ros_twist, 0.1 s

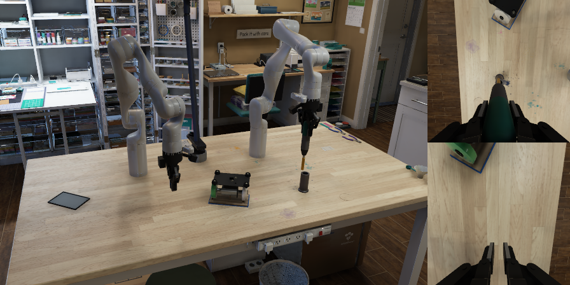R 503 -263 161, 0 0 -100, 100 1 0, 15. L 485 337 304, 0 -1 -100, -100 -2 0, 36. Camera 1773 -578 891, -86 33 -39, 35 94 1

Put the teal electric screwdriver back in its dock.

right_twist: {linear: {x: 0.000, y: 0.000, z: 0.000}, angular: {x: 0.00, y: 0.00, z: 0.00}}
right_gripper: {position: 0.015}
left_twist: {linear: {x: -0.011, y: 0.067, z: -0.031}, angular: {x: 0.00, y: 0.00, z: 0.00}}
left_gripper: {position: 0.000}
